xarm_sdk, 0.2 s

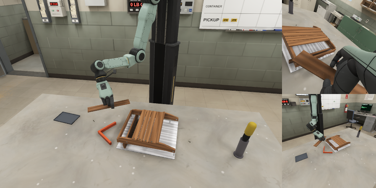R 582 87 123, -12 8 -99, 55 83 1, 26, tips 22 25 129, 22 87 130, 8 54 76, -14 51 68. Base. Camera 1147 823 768, -64 -56 -53, -65 76 -1
arm.set_servo_cartesian([582.4, 87.2, 122.5, 179.7, -8.3, 146.6])
arm.set_gripper_position(191)
arm.move_thumb(22.1, 25.4, 129.3)
arm.move_index(22.3, 86.6, 130.5)
arm.move_middle(7.8, 54.2, 76.1)
arm.move_ring(-13.6, 51.5, 67.6)
base.move(0.0, 0.0, 0.0)

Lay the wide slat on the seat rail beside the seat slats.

arm.set_servo_cartesian([577.8, 126.6, 122.4, 178.7, -8.6, 160.2])
arm.set_gripper_position(78)
arm.move_thumb(22.1, 33.0, 126.8)
arm.move_index(23.4, 79.1, 128.2)
arm.move_middle(7.8, 54.0, 76.3)
arm.move_ring(-13.6, 51.0, 67.8)
